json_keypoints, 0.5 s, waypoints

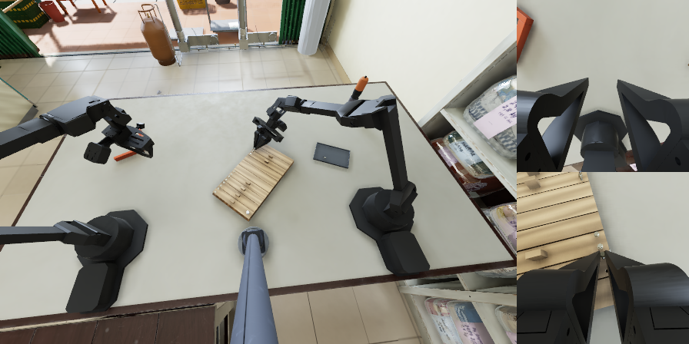R 388 -46 32, -39 54 -74, 81 58 0, 6. L 302 342 149, 1 0 -100, -48 -88 -1, 34. Head -6 60. Camera -94 -7 652, 50 -5 -87, -10 -100 0
{"right": {"points": [434.9, -111.1, 121.4, 377.2, -53.6, 32.2, 398.4, -38.4, 32.2]}, "left": {"points": [301.0, 341.2, 269.5, 289.3, 318.1, 149.3, 315.3, 365.0, 149.7]}, "head": [-0.099, 1.047]}

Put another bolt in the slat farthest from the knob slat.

{"right": {"points": [434.7, -111.4, 121.4, 370.6, -58.5, 32.4, 403.8, -34.4, 32.2]}, "left": {"points": [301.1, 341.2, 269.2, 289.3, 318.2, 149.0, 315.2, 364.9, 149.4]}}
